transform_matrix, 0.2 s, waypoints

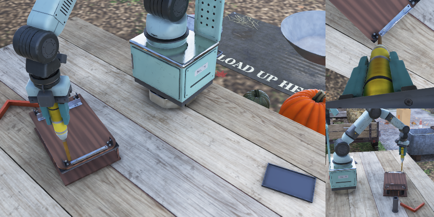R 527 52 259, -1 -1 -100, -67 74 0, 33. Camera 835 708 871, -56 -51 -66, -67 75 -1
matrix: -0.739 -0.674 -0.007 0.527 -0.674 0.739 -0.005 0.052 0.009 0.001 -1.000 0.259; gripper: 0.033

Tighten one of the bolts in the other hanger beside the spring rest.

matrix: -0.739 -0.673 -0.006 0.533 -0.673 0.739 -0.005 0.049 0.008 0.000 -1.000 0.252; gripper: 0.001
